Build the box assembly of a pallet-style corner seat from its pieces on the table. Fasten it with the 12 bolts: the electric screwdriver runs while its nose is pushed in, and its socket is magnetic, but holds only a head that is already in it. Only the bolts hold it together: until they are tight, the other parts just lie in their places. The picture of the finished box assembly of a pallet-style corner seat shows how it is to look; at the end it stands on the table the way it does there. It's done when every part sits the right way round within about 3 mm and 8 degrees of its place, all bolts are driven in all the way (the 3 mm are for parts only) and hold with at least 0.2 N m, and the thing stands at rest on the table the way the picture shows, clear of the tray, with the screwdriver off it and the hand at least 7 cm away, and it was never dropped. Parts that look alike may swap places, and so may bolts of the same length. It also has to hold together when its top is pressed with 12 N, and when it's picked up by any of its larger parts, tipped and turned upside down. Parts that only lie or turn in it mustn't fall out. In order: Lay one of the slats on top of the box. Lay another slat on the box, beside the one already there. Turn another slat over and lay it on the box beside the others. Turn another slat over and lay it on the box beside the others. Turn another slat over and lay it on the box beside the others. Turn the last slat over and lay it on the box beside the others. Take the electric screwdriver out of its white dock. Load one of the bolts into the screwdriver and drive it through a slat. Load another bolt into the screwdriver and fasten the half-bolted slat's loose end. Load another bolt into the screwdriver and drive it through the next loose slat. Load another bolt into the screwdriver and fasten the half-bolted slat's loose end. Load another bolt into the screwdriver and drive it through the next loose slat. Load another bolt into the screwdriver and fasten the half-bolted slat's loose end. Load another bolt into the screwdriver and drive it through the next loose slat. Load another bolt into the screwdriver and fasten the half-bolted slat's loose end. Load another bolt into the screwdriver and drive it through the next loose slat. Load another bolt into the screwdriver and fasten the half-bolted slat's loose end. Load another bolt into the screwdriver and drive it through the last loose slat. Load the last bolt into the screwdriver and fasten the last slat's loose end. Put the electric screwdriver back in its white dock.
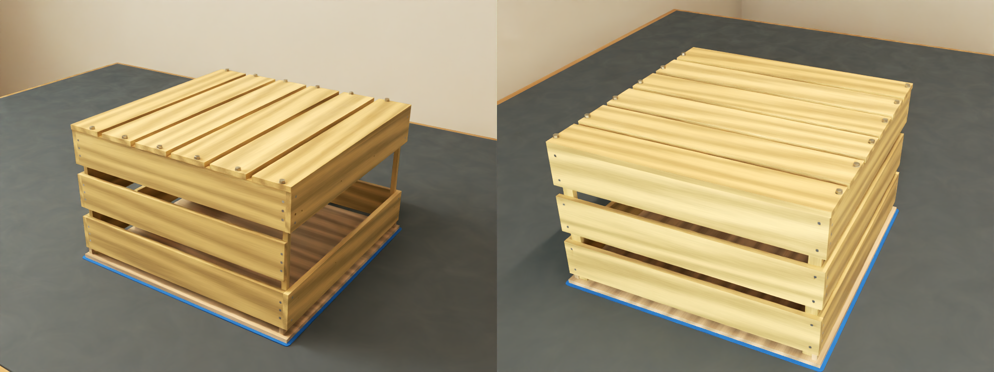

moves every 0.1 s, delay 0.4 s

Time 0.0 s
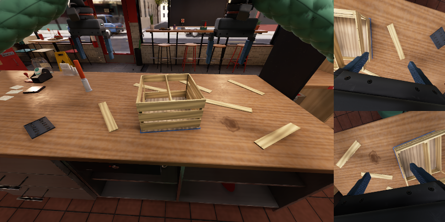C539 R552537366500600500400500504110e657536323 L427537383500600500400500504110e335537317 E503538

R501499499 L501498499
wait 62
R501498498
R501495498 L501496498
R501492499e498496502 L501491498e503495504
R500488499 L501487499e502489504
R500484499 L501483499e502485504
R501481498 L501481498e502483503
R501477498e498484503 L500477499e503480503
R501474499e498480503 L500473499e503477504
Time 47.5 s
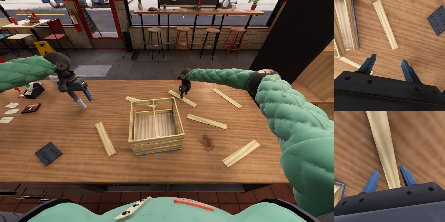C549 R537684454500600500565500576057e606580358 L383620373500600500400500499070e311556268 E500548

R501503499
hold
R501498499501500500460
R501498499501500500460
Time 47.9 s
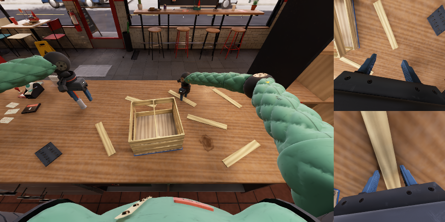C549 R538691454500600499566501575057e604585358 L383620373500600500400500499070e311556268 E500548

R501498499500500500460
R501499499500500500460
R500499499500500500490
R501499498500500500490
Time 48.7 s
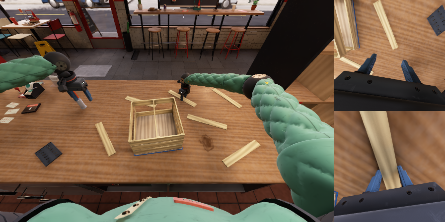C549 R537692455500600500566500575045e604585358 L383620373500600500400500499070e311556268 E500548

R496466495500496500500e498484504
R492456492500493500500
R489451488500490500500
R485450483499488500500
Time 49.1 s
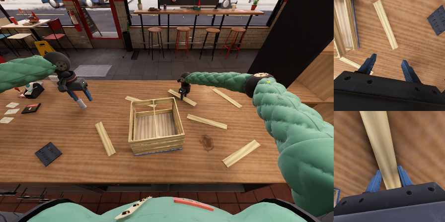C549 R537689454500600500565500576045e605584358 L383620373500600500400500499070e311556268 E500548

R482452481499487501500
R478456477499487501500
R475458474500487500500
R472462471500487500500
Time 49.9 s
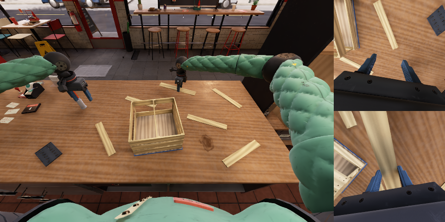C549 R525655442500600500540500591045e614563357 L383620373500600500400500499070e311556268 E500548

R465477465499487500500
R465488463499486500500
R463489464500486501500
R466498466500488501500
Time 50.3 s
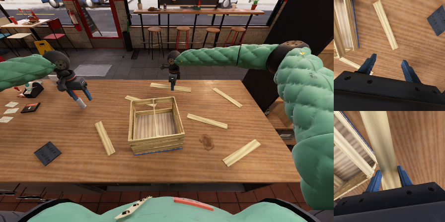C549 R509640427500600501519499598045e613554358 L383619373500600500400500499070e311556268 E500548

R469504468500489500500
R474510473500490500500
R481514480499492500500
R488516486499495500500
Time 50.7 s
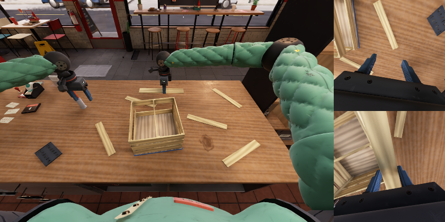C549 R494635412500600500499500600045e608551360 L383620373500600500400500499070e311555268 E500548

R494513492
R498508495501499501500
R500504497
hold
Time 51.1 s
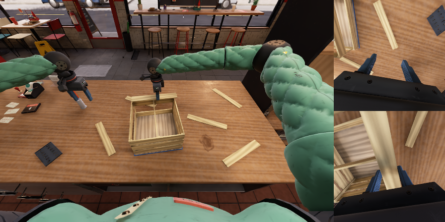C549 R483641402501600499485501599045e601554363 L383620373500600500400500499070e311555269 E500548

R500500499
R500499499
hold
hold
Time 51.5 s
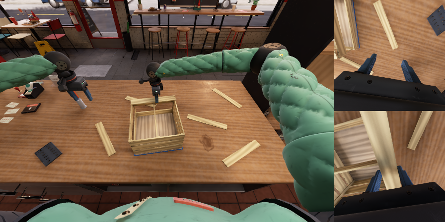C549 R482644400500600500484500599045e599556363 L383620373500600500400500499070e311555268 E500548

hold
hold
hold
hold
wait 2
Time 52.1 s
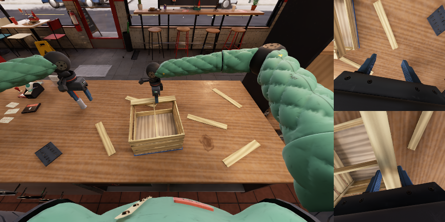C549 R482645401500600500484500599045e599556363 L383620373500600500400500499070e311555268 E500548

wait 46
R501499499
R501501499
R501502499500501500500
R501503499e492503502
R501503499
hold
R501500499
hold
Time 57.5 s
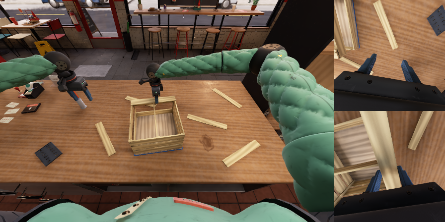C549 R482645401500600500484500599045e599557363 L383620373500600500400500499070e311555268 E500548

hold
hold
hold
hold
hold
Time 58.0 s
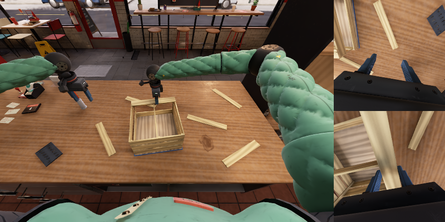C549 R482648401500600500485500599045e599558363 L383621373500600500400500499070e311555269 E500548

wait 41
R501499498500500500514
R501499498500500500508
hold
R501497499
R501494499
R501490499
R501487499
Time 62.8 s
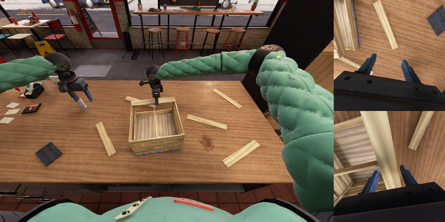C549 R482648400500600500485500599058e599558363 L383621373500600500400500499070e311555269 E500548

R502486498
R505486496
R512484493
R521481489500499500500
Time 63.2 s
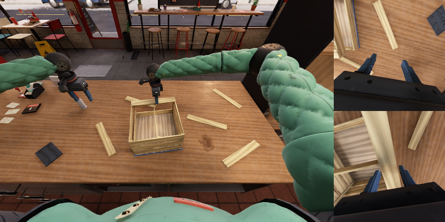C549 R482645400500600500485500599053e599557363 L383621373500600500400500499070e311555268 E500548

R531482484500498500500
R539486478500498500517
R545492475500497500500
R547498473500497500500e540498482
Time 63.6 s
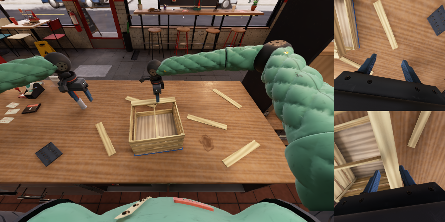C549 R485639399500600500485500599053e602554362 L383621373500600500400500499070e311555268 E500548

R548504472499497500500 Le502504507
R547508472499496500500e539503478
R547512472499496500500
R545507475500497500500
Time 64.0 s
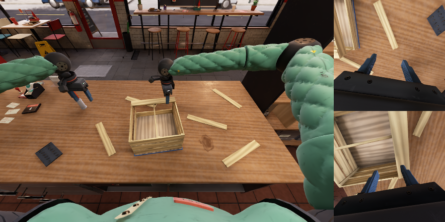C549 R502635390500600501481499598070e618550356 L383621373500600500400500499070e311555269 E500548

R547512473500497500500
R546513474500496500500e535506472
R547513474499497499500 Le502497508
R547514473499497499500
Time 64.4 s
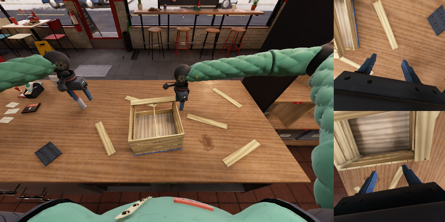C549 R521637379500600500475500597070e637549346 L383619373500600500400500499070e311556268 E500548

R547516473500496500500
R546518474500496500500
R544516475500497500500
R545517475500497500500e528507462
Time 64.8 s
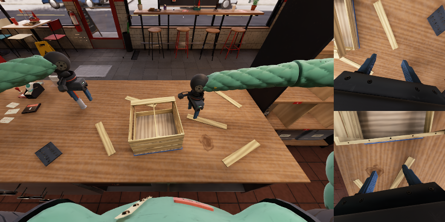C549 R541644368500600500471500596070e654551332 L383620373500600500400500499070e310556269 E500548

R544518474500497500500 Le502501508
R544518474499497500500
R544518475500496500500
R545521475500496500500
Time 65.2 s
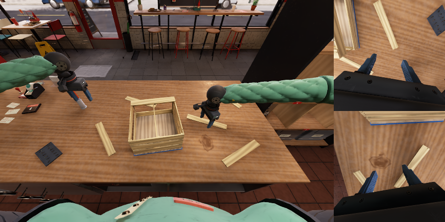C549 R560651358500600500466500594070e670555315 L382620373500600500400500499070e310555269 E500548

R545520475500497499500
R543519476500497499500
R544521475500497500500
R543521476500497500500e513501458
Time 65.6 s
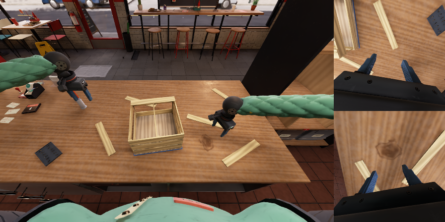C549 R579660348499600500460500592070e682557295 L382620374500600500400500499070e310555269 E500548

R540521477500497500500
R537521478500497500500
R531519481
R525516486500499499500
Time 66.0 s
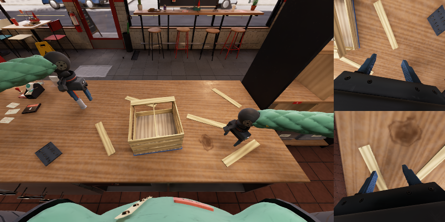C549 R598669338500600500456500590070e691560274 L382620374500600500400500499070e310555270 E500548

R517512490500499499500
R510507494500499500500
R504503497
hold
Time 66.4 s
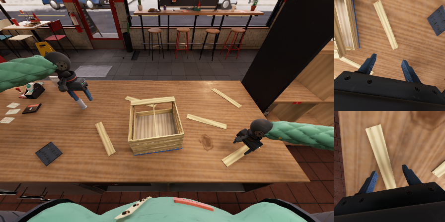C549 R612678330499600500453500588070e695561257 L382620374500600500400500499070e310555270 E500548

hold
hold
hold
hold
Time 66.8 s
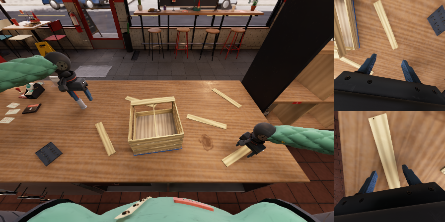C549 R616681328500600500452500588070e695561253 L382620374500600500400500499070e310555270 E500548

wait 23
R501500499500500500487
R501505499
R500511499
R500516499
R500518499
R500516498
R500512499
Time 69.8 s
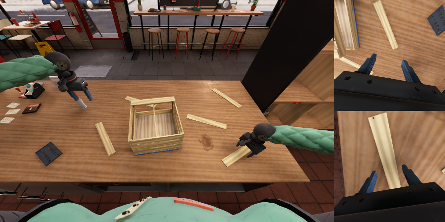C549 R616682328500600500452500588060e695561253 L382620374500600500400500499070e310555270 E500548

R500507499
R500503499
hold
hold
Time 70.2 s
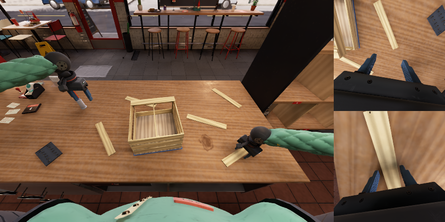C549 R616690328500600499452500588057e694563258 L382620374500600500400500499070e310555270 E500548

R499499499500500500460
R500499499500500500460
R500499499500500500460
R500499499500500500490
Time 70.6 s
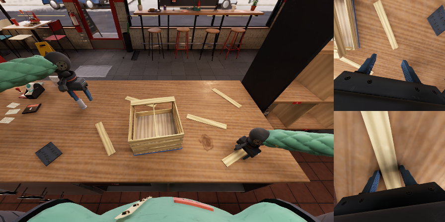C549 R617692328500600500452500588057e694564259 L382620374500600500400500499070e310555270 E500548

R500498499500500500490
R499494500500500500490
R498487500
R496477500501501500500
R494467501
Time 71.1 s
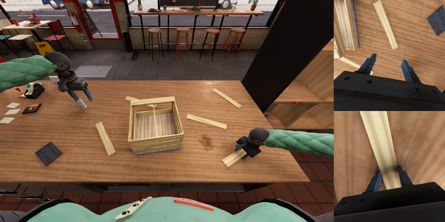C549 R617692328500600499452500588045e694564259 L382620374500600500400500499070e310555270 E500548

R489459504501501500500
R483454506500502500500
R478455508500503500500
R474457511501503500500
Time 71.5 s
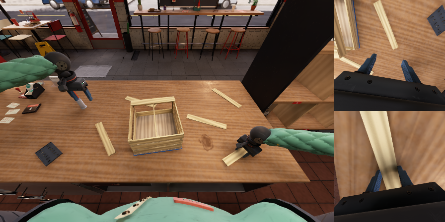C549 R616687328500600500453500588045e694563257 L382620374500600500400500499070e310555270 E500548

R469461513501503500500
R466463514501503500500
R463465514501502500500
R460468515501502501500e489493547
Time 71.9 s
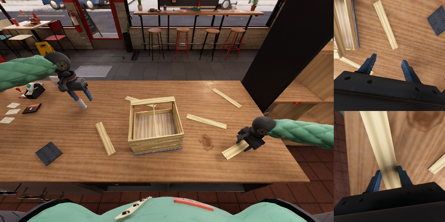C549 R609669331500600501455499590045e695561254 L382620374500600500400500499070e310555270 E500548

R459472516501503501500
R457473517501503500500
R457477517501503500500
R456480519501503500500
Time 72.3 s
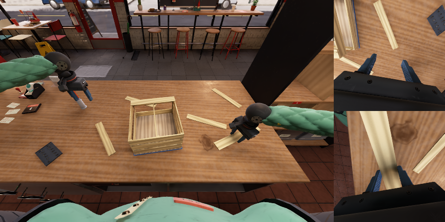C549 R595653336500600502459498591045e693559265 L382620374500600500400500499070e310555270 E500548

R455482519501503501500e472493557
R454483518501503501500
R454485519502502501500
R454488519502502501500e464495553
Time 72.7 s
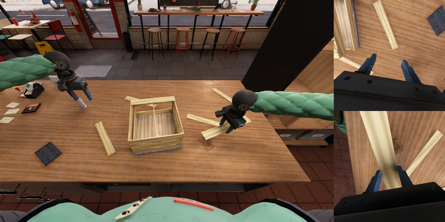C549 R576641344500600504463497593045e686555287 L382619374500600500400500499070e310555270 E500548

R454489519501503501500 Le502501507
R454490519501503501500e459496549
R453493519501503501500 Le502507507
R452490520502503501500e455495544
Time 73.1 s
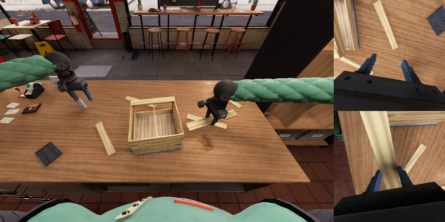C549 R557635352500600505467495594045e674553310 L382620374500600500400500499070e310555269 E500548

R453496518501503500500
R453492520502502500500
R453498519501503501500
R454499518501503501500e454503531
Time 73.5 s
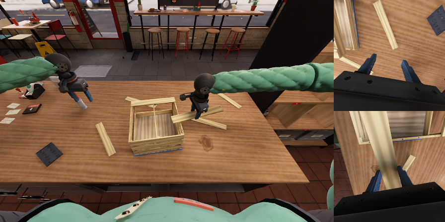C549 R536633360499600506471494596045e658553329 L382621374500600500400500499070e310555269 E500548

R454501518502503501500 Le502503507
R453502519502503501500
R453503519502503501500
R455510518
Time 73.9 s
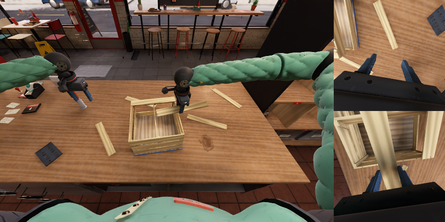C549 R516631369499600508476493597045e639552345 L383620373500600500400500499070e311555269 E500548

R459511517501502501500
R463513516501503501500
R469515513
R478516509501501501500
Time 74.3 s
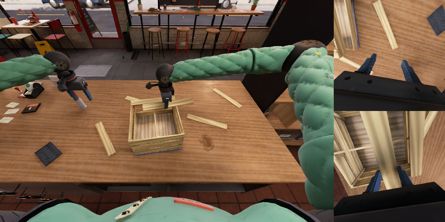C549 R495631377499600509480491598045e619551356 L383620373500600500400500499070e311555269 E500548

R486515505
R493511503
R496507501501500500500
R499504500
